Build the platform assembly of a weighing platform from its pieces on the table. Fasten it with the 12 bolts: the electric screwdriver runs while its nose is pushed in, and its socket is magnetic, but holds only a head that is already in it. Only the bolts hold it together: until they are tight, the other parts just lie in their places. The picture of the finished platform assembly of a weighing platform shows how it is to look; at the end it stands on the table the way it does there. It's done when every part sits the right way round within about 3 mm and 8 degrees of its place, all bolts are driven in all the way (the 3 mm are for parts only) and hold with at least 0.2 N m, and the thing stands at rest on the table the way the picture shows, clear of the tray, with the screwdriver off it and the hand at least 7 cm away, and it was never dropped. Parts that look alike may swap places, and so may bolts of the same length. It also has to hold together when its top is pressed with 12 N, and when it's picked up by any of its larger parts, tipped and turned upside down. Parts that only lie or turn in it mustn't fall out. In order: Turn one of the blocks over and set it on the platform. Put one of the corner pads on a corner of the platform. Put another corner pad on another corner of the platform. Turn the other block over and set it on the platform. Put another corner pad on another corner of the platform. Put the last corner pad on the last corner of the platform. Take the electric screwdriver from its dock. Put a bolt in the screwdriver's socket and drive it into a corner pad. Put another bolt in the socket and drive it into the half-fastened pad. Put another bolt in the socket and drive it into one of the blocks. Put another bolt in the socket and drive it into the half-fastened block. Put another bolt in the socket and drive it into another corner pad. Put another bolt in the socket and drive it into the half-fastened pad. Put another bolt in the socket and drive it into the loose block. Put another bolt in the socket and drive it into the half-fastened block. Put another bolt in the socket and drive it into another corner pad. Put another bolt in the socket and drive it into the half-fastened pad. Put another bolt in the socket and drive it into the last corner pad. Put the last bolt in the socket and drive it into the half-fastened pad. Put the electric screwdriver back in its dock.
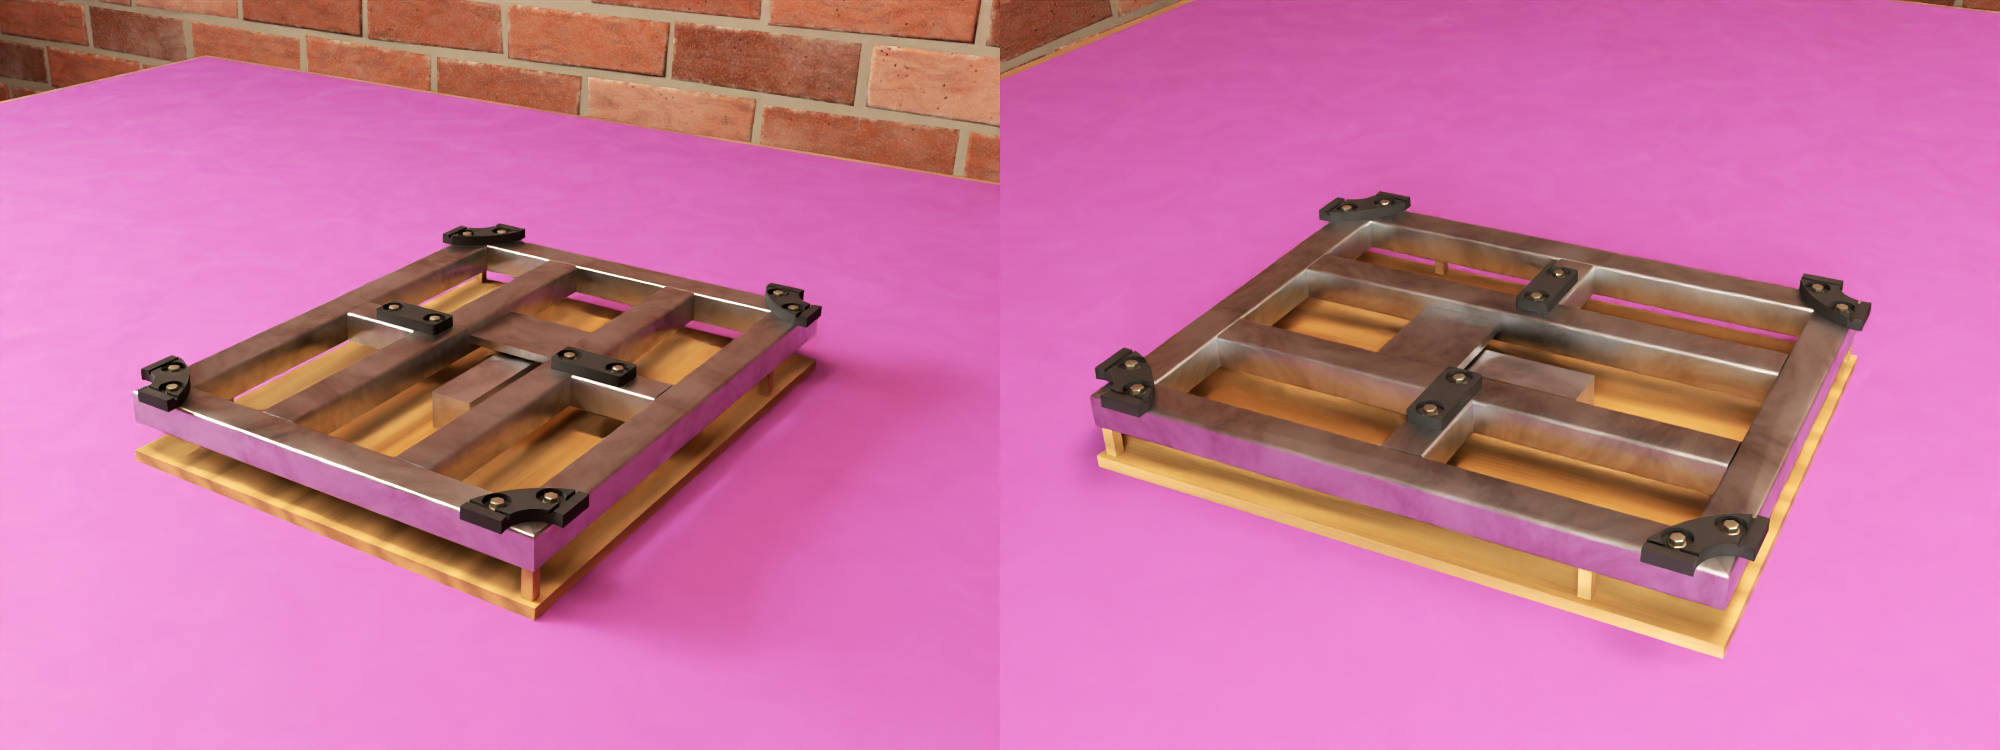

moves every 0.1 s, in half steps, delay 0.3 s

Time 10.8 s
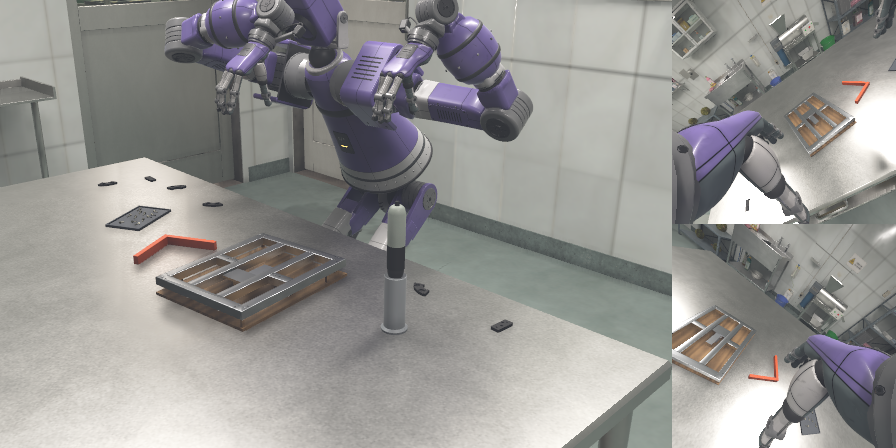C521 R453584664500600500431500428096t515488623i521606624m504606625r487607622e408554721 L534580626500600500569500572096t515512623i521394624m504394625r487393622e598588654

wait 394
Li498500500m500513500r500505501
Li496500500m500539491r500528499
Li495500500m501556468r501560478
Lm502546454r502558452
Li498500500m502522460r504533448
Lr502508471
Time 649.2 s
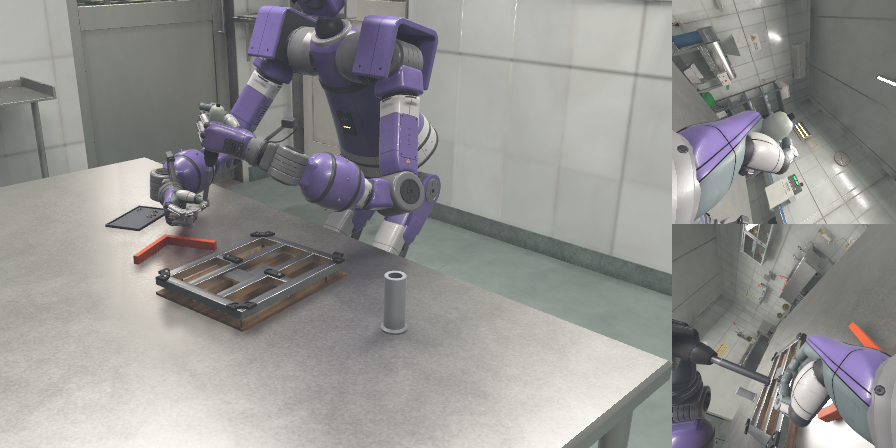C521 R431635632590500457458514410000t518539606i519552608m507543570r490541563e428629743 L434581636450465579582511556000t535435603i520462567m505462566r490465561e537631645

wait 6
Li501492490
hold
hold
hold
hold
Rt499501499 Li502491491
R502496500500496498500
R504488498504490494500
R504484496504488492500
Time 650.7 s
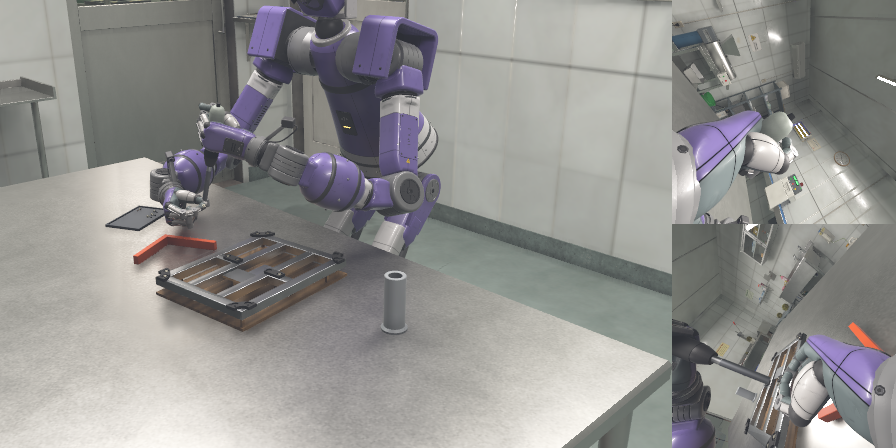C521 R431635632590500457458514410000t518539606i519552608m507543570r490541563e428629743 L434581636450465579582511556000t535435603i520462567m505462566r490465561e537631645

R502486498
R502494498 Lm500491492
R500496500
R500496500500502502500 Li501491491
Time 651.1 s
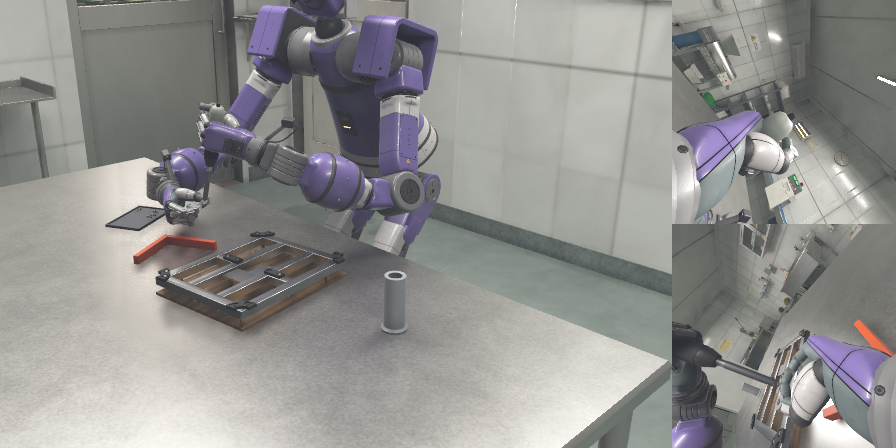C521 R431633632593498462463517409000t517539606i519552608m507543570r490541563e426628740 L434581636450465579582511556000t535435603i521462567m505462566r490465561e537631645

R500496500500506502500
R502498500498510502500t501502499
R502498500496512502500
R502498502496512502500 L500500502
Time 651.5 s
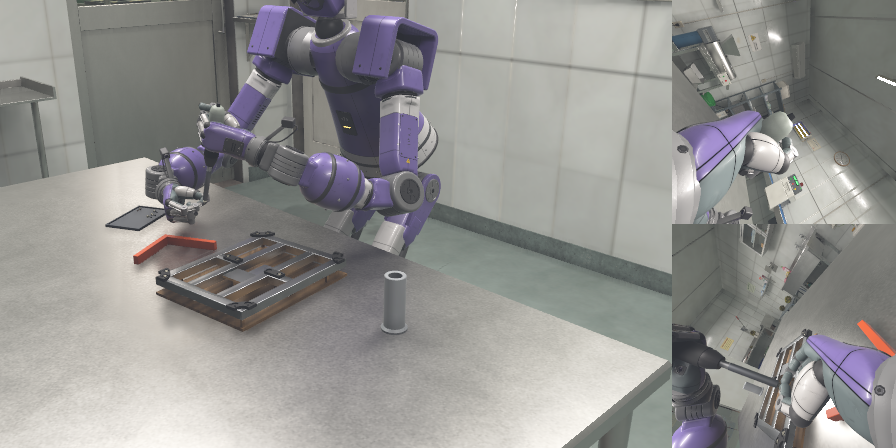C521 R432632632593497463464517408000t517539606i519552608m507543570r490541563e426627740 L434581636450465579582511556000t535435603i521462567m505463566r490466561e537631645

R500498502498512502500 Li500491491m500490493
R500500500498510502500
R500502500
R500504500
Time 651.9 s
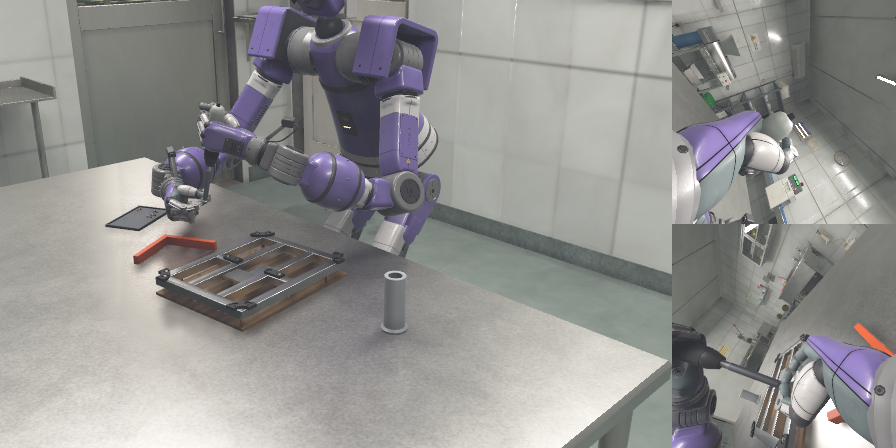C521 R432632632589499455456515411000t518539606i519552608m507543570r490541563e428629744 L434581636450465579582511556000t535435603i520462567m505463566r490466561e537631645

R500506500
R500506502
hold
R500502500
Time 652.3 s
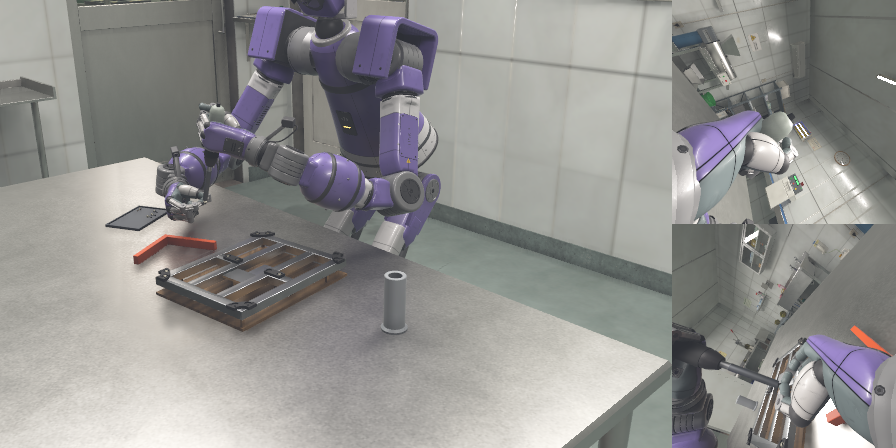C521 R431632631587499451452513413000t518539606i519552608m507543570r490541563e429630745 L434581636450465579582511556000t535435603i520462567m505462566r490465561e537631645

R500500500 Li501492491
R500500500
hold
Rt500501499
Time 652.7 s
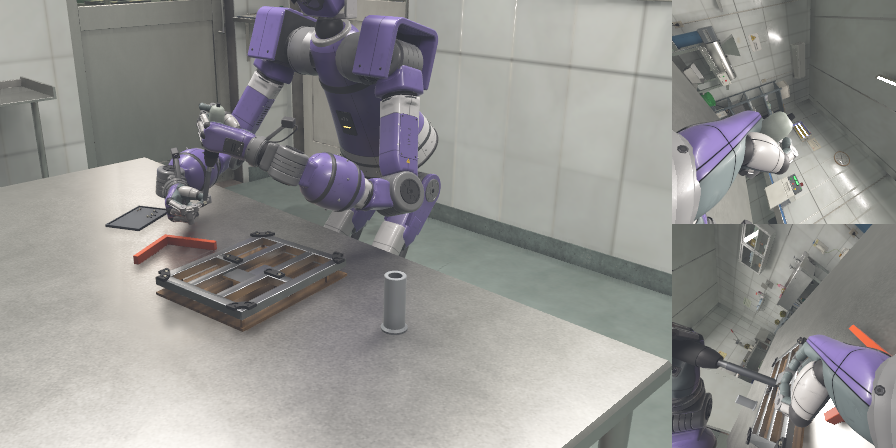C521 R431633632587499451452514413000t518539606i519552608m507543570r490541563e429630745 L434581636450465579582511556000t535435603i520462567m505462566r490465561e537631646

Li502492490
hold
hold
hold
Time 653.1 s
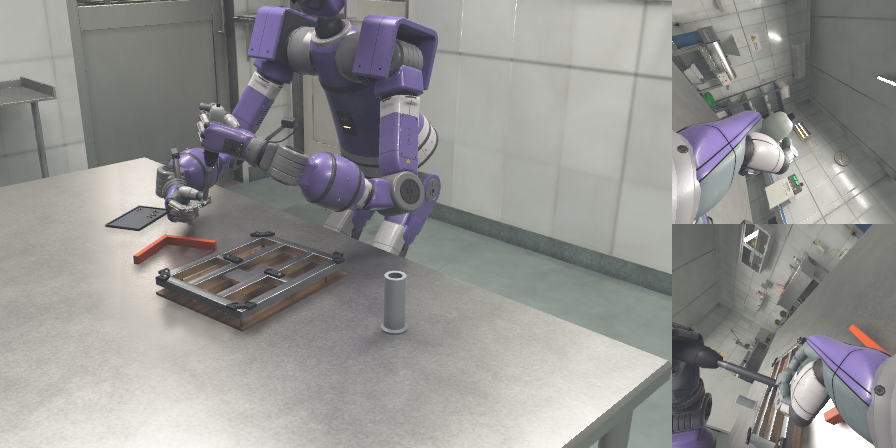C521 R431633632587499452452514413000t518539606i519552608m507543570r490541563e429630745 L434581636450465579582511556000t535435603i520462567m505462566r490465561e537631646

hold
Li501491491
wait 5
Li500491491
hold
hold
R500504502
R498512504
R496512504
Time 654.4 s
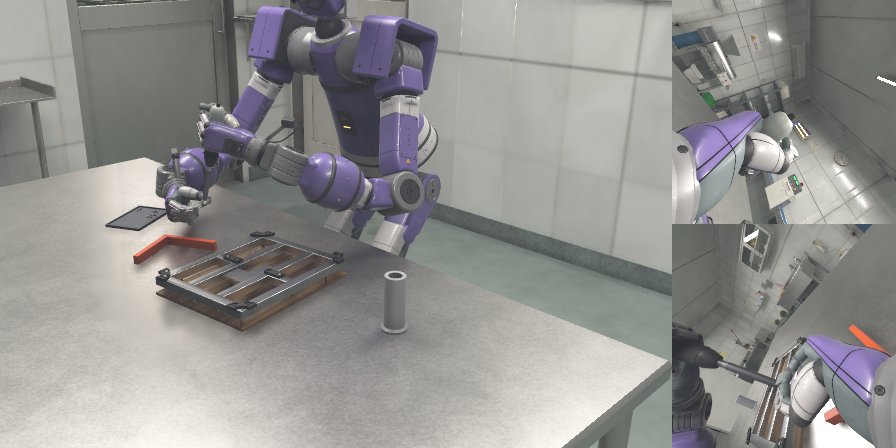C521 R431633632587499452452514413000t518539606i519552608m507543570r490541563e429630745 L434581636450465579582511556000t535435603i520462567m506462566r490465561e537631646

R498506500
hold
R500500500 Li501491491
hold
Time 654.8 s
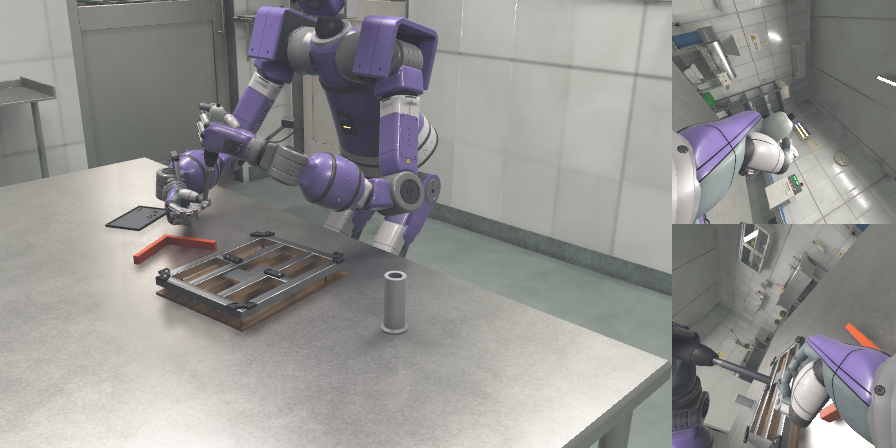C521 R431635632587499452452513413000t518539606i519552608m507543570r490541563e430631745 L434581636450465579582511556000t535435603i520462567m506462566r490465561e537631646

hold
hold
Li502492491
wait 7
Li501491491
hold
hold
Li500491491
hold
hold
hold
hold
hold
hold
Li501492490
hold
hold
hold
hold
hold
Li502491491r500491491
hold
hold
Lm499490493
hold
hold
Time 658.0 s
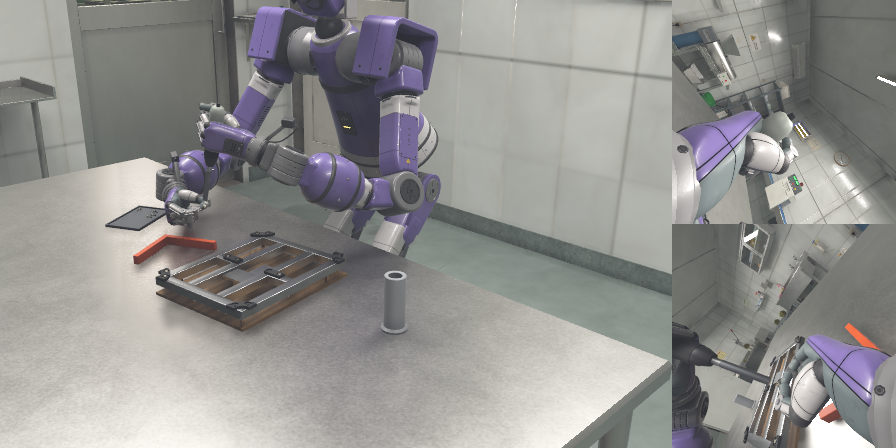C521 R431635632587499452452513413000t518539606i519552608m507543570r490541563e430631745 L434581636450465579582511556000t535436603i521462567m505462566r491465561e537631646

Li501491491
hold
hold
Lm500490493
Lr499491491
Li500491491
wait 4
Lm501491492
Li501492490
hold
hold
hold
Lm500490493
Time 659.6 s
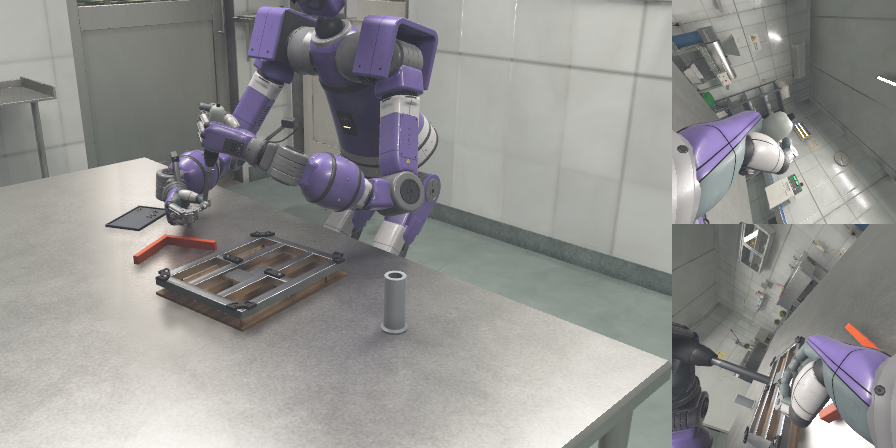C521 R431635632587499452452513413000t518539606i519552608m507543570r490541563e430631745 L434581636450465579582511556000t535435603i520462567m506463566r491465561e537631646

Li501491491
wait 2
R500500500500500498500 Lr499491490
R500498500500496492500
R502494500500490486500 Lm499490493
R502492498498488484500
R502494498498490482500 Li502492491
R502494498500490482500 Lr499491491
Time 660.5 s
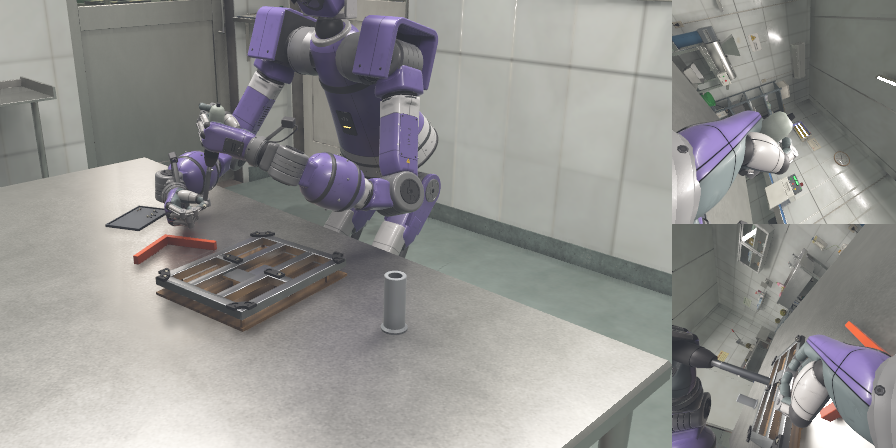C521 R431635632588495453455515412000t518539606i519552608m507543570r490541563e430631744 L434581636450465579582511556000t535435603i520462567m506462566r490466561e537631646

R502494498500490484500
R502494498500494490500
hold
R500496500
